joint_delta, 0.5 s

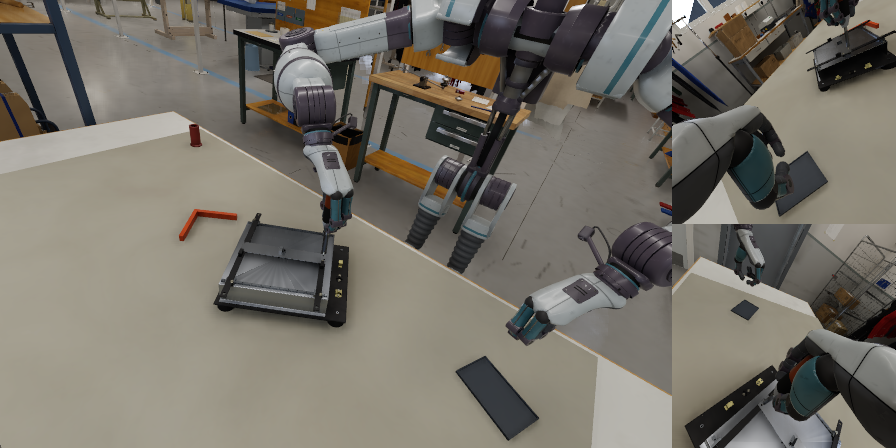R joints 58 57 -67 113 76 -52 -11, 572 -160 210, -2 1 -100, 50 87 0, 22, tips 22 35 153, 34 77 154, 9 79 154. L joints 15 66 -30 122 53 -50 12, 506 301 154, 0 0 -100, -85 52 0, 2, tips 24 -42 133, 27 -75 135, 8 -54 93. Torso joints 570. Base. Camera 1074 167 652, -68 -42 -60, -61 78 15

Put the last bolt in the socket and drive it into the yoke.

R496498498499495504500485t500525492i499490497m500487494 L499500500500500500500499t500499500i500501500m500500500 B500500500
